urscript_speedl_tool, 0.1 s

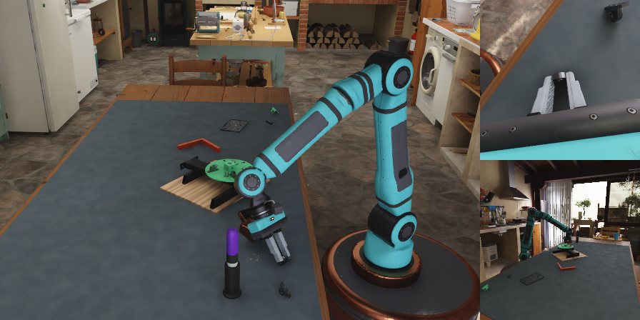R 128 826 1120, 42 81 -42, -70 -1 -72, 21. Base. Camera 846, 0 43 90, 100 -1 0

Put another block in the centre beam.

speedl(in_tool([-0.003, 0.003, 0.001, 0.00, 0.00, 0.00]), a=5)
rq_move(229)
set_base([0.000, 0.000, 0.00])
